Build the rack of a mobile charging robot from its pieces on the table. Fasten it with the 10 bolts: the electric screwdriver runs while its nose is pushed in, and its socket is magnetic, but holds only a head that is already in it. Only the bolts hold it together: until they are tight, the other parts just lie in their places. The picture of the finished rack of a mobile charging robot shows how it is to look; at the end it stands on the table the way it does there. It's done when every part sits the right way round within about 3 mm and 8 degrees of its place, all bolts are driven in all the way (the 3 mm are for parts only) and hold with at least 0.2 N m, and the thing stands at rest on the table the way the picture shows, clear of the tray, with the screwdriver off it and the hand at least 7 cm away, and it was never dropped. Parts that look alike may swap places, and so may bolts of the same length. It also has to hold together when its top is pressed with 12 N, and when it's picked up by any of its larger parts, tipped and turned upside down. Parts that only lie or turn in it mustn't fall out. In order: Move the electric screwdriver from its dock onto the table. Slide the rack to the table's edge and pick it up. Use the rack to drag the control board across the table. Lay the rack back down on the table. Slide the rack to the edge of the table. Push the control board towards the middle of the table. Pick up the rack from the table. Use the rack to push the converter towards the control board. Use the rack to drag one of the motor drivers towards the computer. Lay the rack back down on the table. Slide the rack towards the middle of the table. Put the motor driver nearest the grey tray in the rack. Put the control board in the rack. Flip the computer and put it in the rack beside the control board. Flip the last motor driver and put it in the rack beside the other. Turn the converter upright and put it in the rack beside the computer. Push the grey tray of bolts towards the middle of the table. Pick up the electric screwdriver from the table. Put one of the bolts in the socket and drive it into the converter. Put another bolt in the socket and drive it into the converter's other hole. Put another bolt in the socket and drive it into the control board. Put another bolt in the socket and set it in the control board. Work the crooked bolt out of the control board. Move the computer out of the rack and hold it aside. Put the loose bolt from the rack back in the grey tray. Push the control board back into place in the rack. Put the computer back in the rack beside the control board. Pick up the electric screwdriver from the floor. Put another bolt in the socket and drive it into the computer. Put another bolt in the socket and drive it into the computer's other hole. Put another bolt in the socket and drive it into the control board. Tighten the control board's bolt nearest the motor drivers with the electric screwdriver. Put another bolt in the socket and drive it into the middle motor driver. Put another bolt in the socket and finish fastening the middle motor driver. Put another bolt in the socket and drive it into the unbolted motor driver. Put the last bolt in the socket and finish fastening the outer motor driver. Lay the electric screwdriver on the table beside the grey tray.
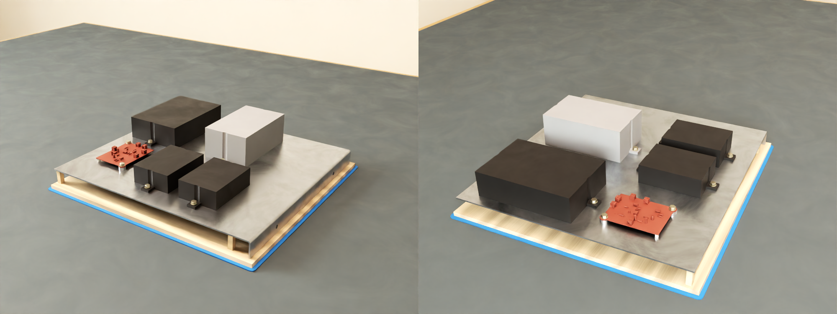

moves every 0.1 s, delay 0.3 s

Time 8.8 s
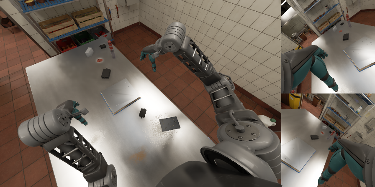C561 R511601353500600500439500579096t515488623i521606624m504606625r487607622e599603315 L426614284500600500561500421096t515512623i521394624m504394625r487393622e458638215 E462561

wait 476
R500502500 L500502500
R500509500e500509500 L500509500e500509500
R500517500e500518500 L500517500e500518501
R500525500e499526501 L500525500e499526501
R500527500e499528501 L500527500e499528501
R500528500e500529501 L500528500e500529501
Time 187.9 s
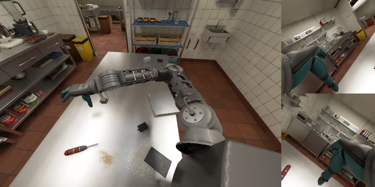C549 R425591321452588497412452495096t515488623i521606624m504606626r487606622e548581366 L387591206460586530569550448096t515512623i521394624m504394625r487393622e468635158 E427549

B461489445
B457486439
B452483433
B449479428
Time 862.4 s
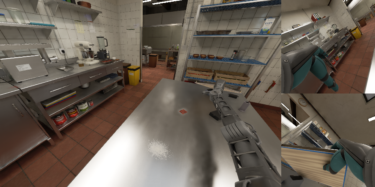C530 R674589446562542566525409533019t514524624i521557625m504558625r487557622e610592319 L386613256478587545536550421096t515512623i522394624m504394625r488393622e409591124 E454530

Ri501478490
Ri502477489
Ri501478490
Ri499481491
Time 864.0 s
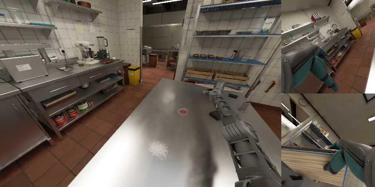C530 R674589446562541566525409533019t513524624i524557625m504558625r487559622e610592319 L386613256478587545536550421096t515512623i522394624m504394625r488393622e409591124 E454530

Rt506546477
Ri498481492
Ri500479490
Ri499479490
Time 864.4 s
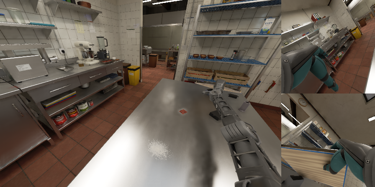C530 R674589446562542566525409533019t513524623i521558625m504558625r487558622e610592319 L386613256478587545536550421096t515512623i522394624m504394625r488393622e409591124 E454530

Ri496482492
Rt506546477i500479490
Ri503476488
Ri501476489
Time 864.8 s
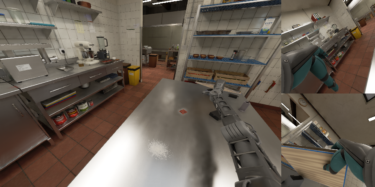C530 R674589446562542566525409534019t513524623i517558625m503558625r487557622e610592319 L386613256478587545536550421096t515512623i522394624m504394625r488393622e409591124 E454530

Ri498479491
hold
Ri502476489
Ri504473487r500497499
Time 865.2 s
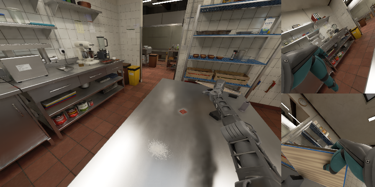C530 R674589446562542566525409534019t514525623i519558625m504558625r487557621e610592319 L386613256478587545536550421096t515512623i522394624m504394625r488393622e409591124 E454530

Ri503473487
Ri500476489
Ri500477489
Ri499478490
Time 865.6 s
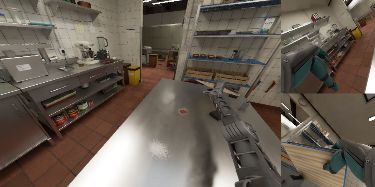C530 R674589446562542566525409534019t515525623i520559625m504558625r487556621e610592319 L386613256478587545536550421096t515512623i522394624m504394625r488393622e409591124 E454530

hold
Ri500477489
Ri502475488
Ri500476489
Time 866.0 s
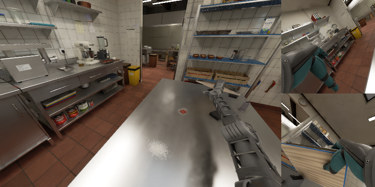C530 R674589446562542566525409534019t514525623i518559625m504558625r486556621e610592319 L386613256478587545536550421096t515512623i522394624m504394625r488393622e409591124 E454530

Rt504545477i497480491
hold
Ri499479490
Ri503474488
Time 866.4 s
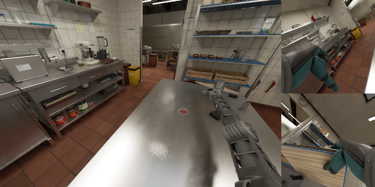C530 R674589446562542566525409534019t514525623i523558625m504558625r486557622e610592319 L386613256478587545536550421096t515512623i522394624m504394625r488393622e409591124 E454530

Ri504473487
hold
Ri500476489
Ri500477490
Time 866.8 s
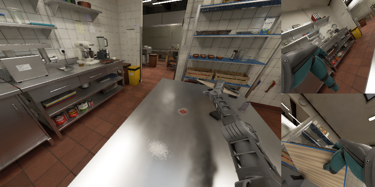C530 R674589446562542566525409534019t515525623i519559625m503558625r486556621e610592319 L386613256478587545536550421096t515512623i522394624m504394625r488393622e409591124 E454530

hold
Ri500476489
Ri502474487
hold
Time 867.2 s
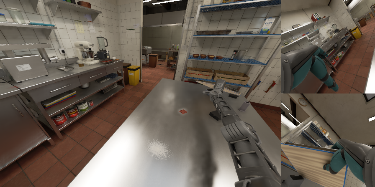C530 R674589446562542566525409534019t514525623i518559625m504558625r486557622e610592319 L386613256478587545536550421096t515512623i522394624m504394625r488393622e409591124 E454530

Ri498479490
Ri497481492
hold
Ri498480491
